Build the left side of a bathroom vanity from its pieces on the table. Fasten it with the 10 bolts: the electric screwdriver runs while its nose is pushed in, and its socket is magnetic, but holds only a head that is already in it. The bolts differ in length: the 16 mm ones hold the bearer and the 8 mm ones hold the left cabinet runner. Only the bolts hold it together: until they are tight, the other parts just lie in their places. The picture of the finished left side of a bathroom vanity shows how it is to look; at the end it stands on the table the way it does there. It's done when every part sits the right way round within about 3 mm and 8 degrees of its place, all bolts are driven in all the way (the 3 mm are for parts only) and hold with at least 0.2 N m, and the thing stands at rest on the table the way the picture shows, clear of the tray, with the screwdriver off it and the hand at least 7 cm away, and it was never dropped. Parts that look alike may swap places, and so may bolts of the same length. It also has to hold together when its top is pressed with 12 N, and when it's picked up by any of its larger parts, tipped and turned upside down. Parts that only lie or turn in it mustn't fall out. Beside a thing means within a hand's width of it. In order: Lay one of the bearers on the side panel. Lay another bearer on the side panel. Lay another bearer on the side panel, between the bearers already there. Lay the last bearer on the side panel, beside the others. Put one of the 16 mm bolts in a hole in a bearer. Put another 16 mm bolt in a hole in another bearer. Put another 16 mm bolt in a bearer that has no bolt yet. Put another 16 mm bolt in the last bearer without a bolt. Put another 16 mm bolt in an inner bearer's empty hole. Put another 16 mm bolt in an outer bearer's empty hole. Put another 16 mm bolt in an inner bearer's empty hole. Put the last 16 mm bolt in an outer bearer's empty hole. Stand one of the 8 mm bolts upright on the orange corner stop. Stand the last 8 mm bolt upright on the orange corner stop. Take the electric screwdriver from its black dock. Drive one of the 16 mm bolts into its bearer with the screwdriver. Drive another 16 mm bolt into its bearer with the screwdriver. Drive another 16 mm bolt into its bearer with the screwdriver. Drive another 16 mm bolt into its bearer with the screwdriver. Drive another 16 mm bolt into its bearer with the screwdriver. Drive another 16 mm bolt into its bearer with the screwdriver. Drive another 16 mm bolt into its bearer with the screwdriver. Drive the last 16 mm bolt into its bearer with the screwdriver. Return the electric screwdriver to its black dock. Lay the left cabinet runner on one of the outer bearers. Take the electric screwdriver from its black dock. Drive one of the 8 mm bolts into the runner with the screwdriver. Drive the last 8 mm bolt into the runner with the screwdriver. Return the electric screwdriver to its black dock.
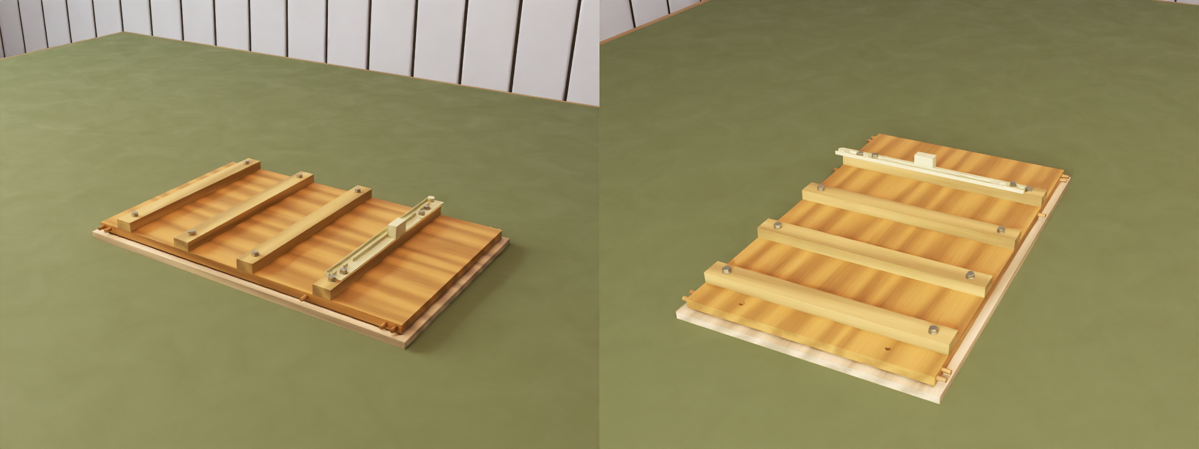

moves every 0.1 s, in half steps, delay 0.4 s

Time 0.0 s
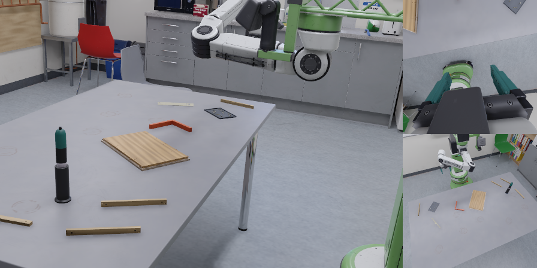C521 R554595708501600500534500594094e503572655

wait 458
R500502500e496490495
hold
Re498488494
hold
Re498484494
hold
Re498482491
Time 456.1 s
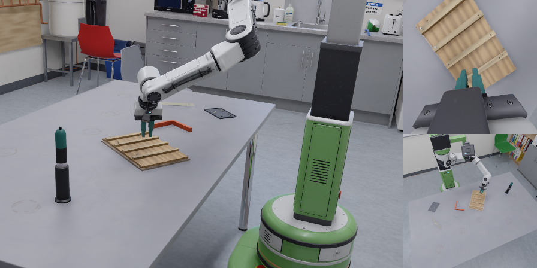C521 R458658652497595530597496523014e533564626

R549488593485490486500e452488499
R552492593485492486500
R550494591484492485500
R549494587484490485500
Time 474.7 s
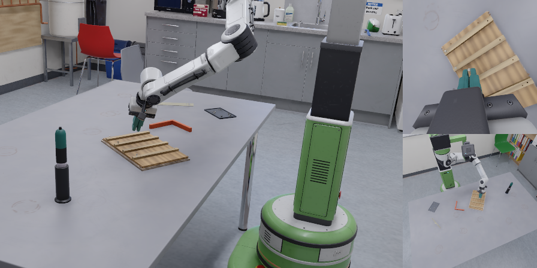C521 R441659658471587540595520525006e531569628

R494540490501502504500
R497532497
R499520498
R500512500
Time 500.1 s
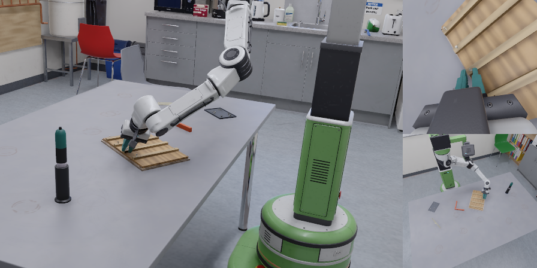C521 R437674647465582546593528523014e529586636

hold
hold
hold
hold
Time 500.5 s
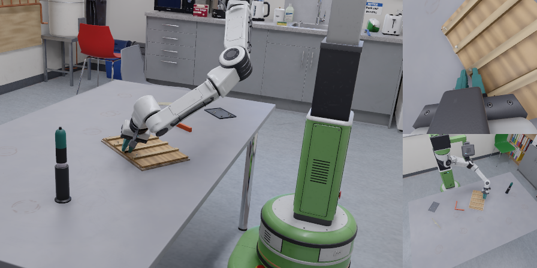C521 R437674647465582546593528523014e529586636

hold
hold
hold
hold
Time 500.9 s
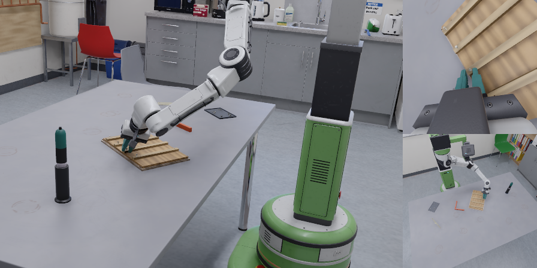C521 R437674647465582546593528523014e529586636

hold
hold
hold
hold
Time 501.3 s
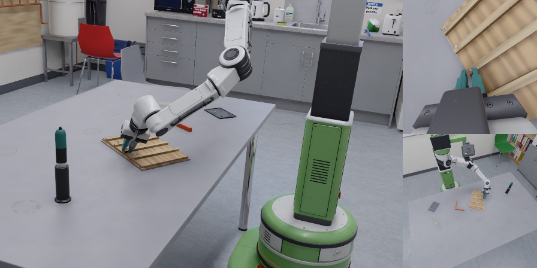C521 R437674647465582546593528523014e529586636

hold
hold
hold
hold
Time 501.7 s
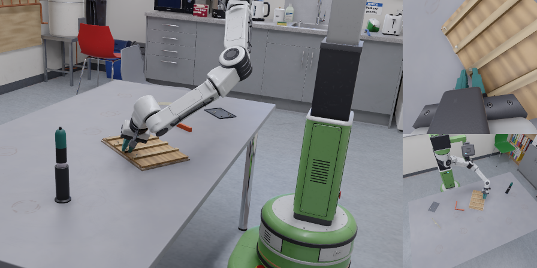C521 R437674647465582546593528523014e529586636

hold
hold
hold
hold
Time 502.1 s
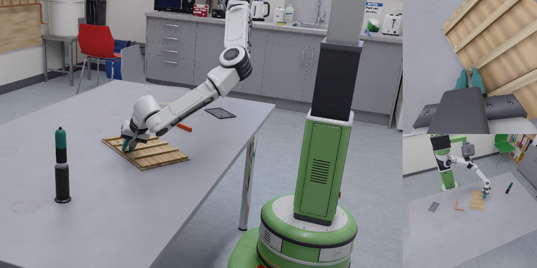C521 R437674647465582546593528523014e529586636

hold
hold
hold
hold
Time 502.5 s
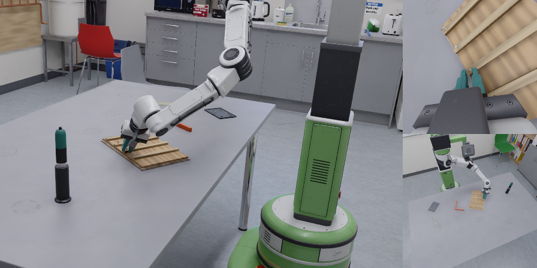C521 R437674647465582546593528523014e529586636

hold
R500494500
R500486500
R500476500497500497500
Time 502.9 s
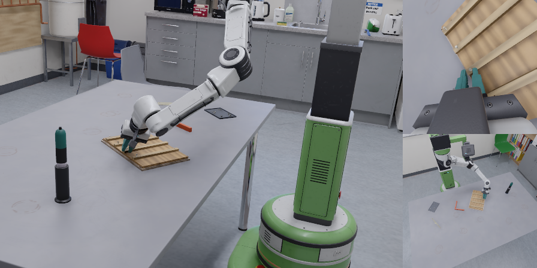C521 R437674647465582546593528523014e529586636

R500468500492500494500
R498460501484500488500
R500454503479500481500e466412461
R500456503476500481500
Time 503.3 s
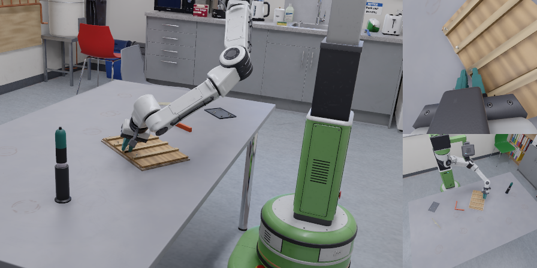C521 R437672647465582545593528523014e529584635

R500464500477500483500
R500478500484500488500
R500486500489500491500
hold
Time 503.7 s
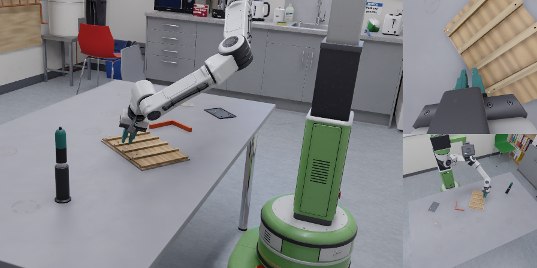C521 R437663648473590534596521520014e524568627

R502498499
hold
R500498500
hold
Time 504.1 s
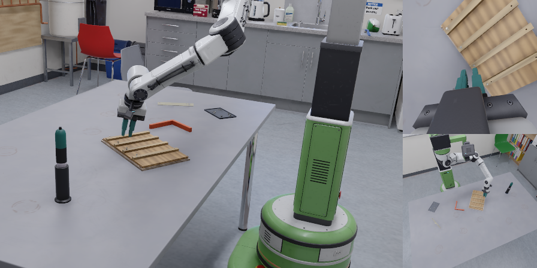C521 R437659648481595524597515518014e518560625

hold
hold
hold
B498498500
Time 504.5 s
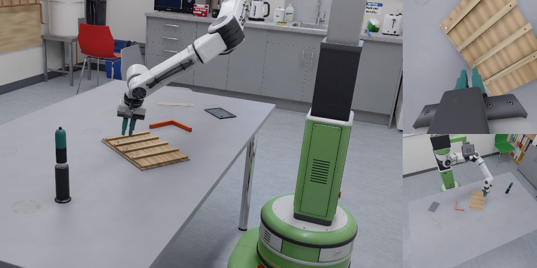C521 R437659648481595524597515518014e518560626

B494494500
B489488500
B484482500
B479477500
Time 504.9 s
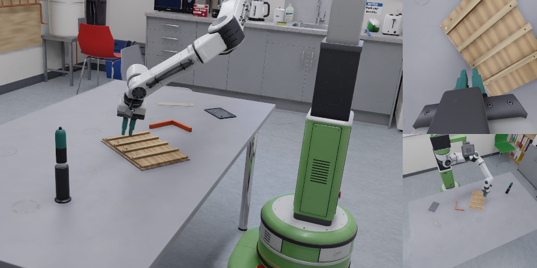C521 R437659648481595524597515518014e519560626

B474472500
B469468500
B466464500
B464461499
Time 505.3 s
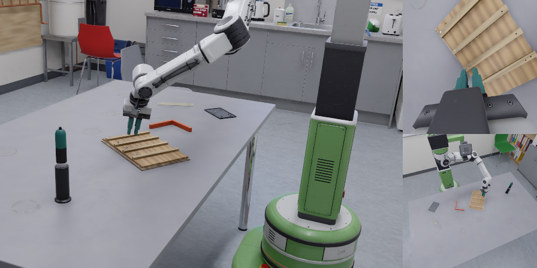C521 R445659652481595524597515518014e528560630

B462459499
B460458500
B460458500
B461458500
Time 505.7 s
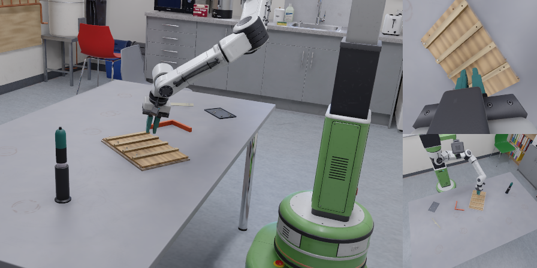C521 R463659661481595524597515518014e547560640

B463460500
B466463500
B469466500
B472470500
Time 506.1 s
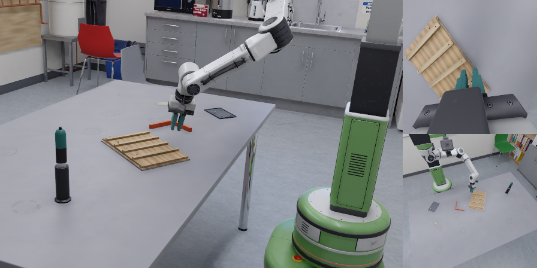C521 R486659672481595524597515518014e570560652

B476475500
B482481500
B488487500
B493492499
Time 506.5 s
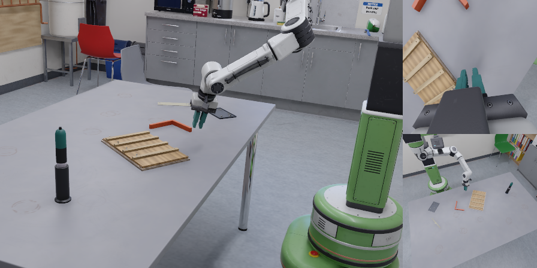C521 R505659682481595524597515518014e588560661

hold
hold
hold
hold
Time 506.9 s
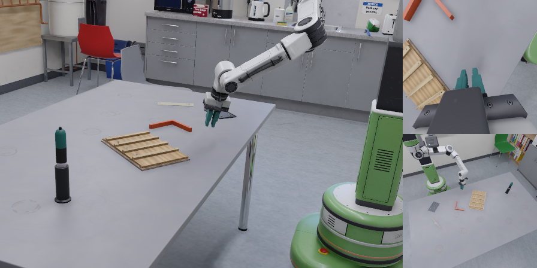C521 R514659687481595524597515518014e596560665

hold
hold
hold
hold
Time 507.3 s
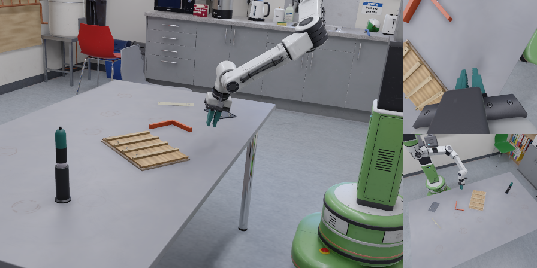C521 R515659687481595524597515517014e596560665

hold
hold
hold
hold
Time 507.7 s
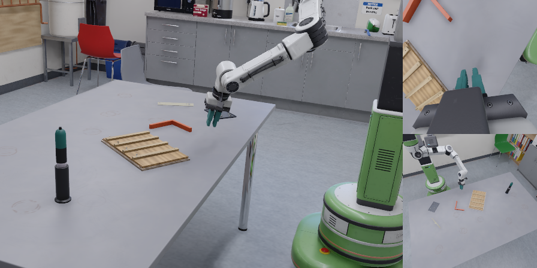C521 R515659687481595524597515517014e596560665

hold
hold
hold
hold
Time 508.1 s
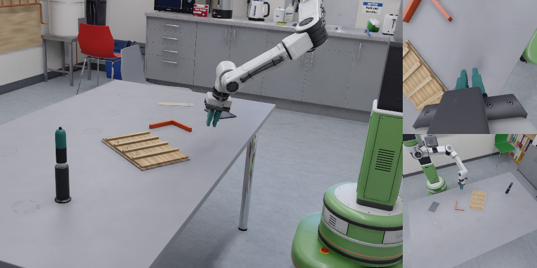C521 R514659687481595524597515517014e596560665

hold
hold
hold
hold
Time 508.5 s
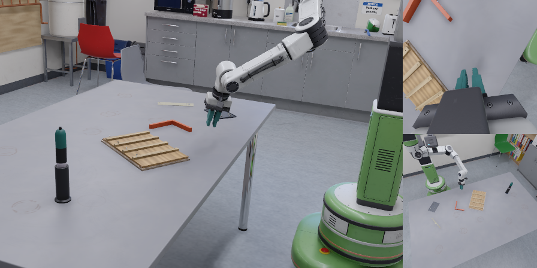C521 R514659687481595524597515517014e596560665

hold
hold
hold
hold
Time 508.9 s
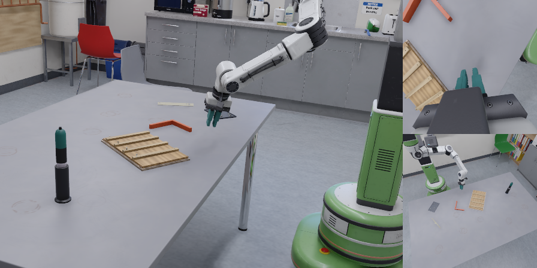C521 R514659687481595524597515517014e596560665

hold
hold
hold
hold
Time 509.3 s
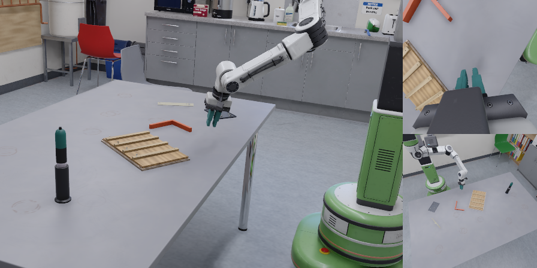C521 R514659687481595524597515517014e596560665

hold
hold
hold
hold
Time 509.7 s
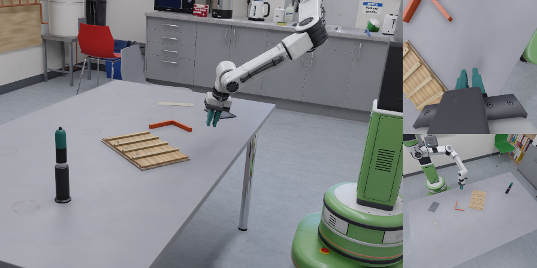C521 R514659687481595524597515517014e596560665

hold
hold
hold
hold
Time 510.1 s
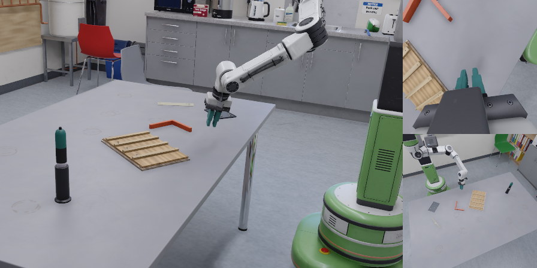C521 R514659687481595524597515517014e596560665

hold
hold
hold
hold
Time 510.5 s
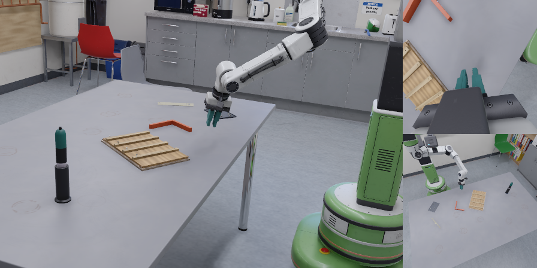C521 R514659687481595524597515517014e596560665

hold
hold
hold
hold
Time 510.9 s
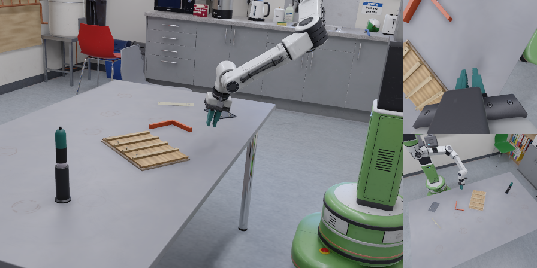C521 R514659687481595524597515517014e596560665

hold
R498500501
R495498507500498500500
R490498516499496498500
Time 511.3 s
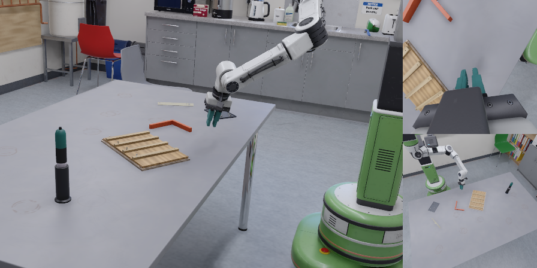C521 R514659687481595524597515517014e596560665

R482498534499492496500
R474498552499486496500
R466496564498480494500
R461494574498478494500e427476513
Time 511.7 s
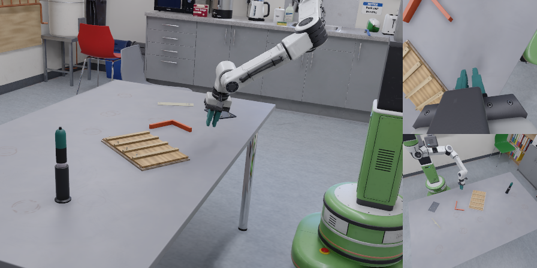C521 R514659688481595524597515518014e594560665

R457494585496476495500
R458494589496474495500
R461494592496474495500
R464494592497472497500
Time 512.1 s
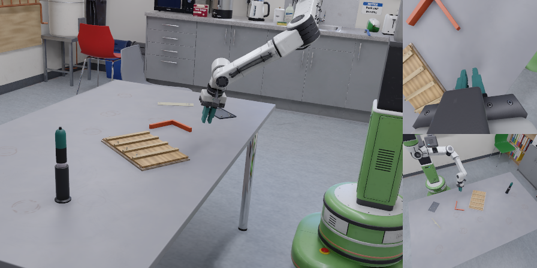C521 R508658700482596521595511529014e582556667

R465496594499472498500e422492541
R468496597500470500500
R473498600500470503500
R483500602501470504500
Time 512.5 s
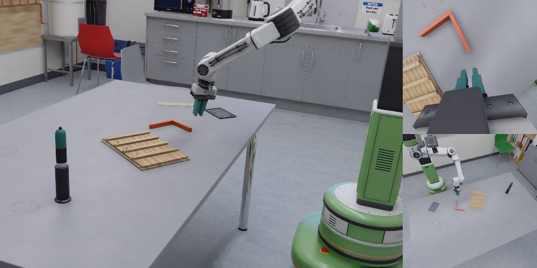C521 R499657719482597515588509546014e564553674

R487498601500470506500
R492494597501470507500e451518550
R502498597504470510500
R512502596505468515500
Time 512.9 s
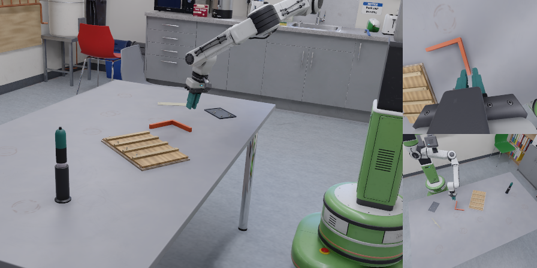C521 R493657740479597510576510564014e550555684

R522506592507470518500
R534508585507472520500e493560538
R545506580508472522500
R553502576511474525500
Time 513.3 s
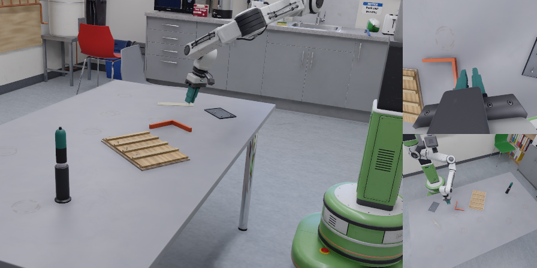C521 R492657761471596507560512579014e542561694

R558500569512476526500
R562502565514478528500e524578537
R566502570514480528500
R570504572515482527500
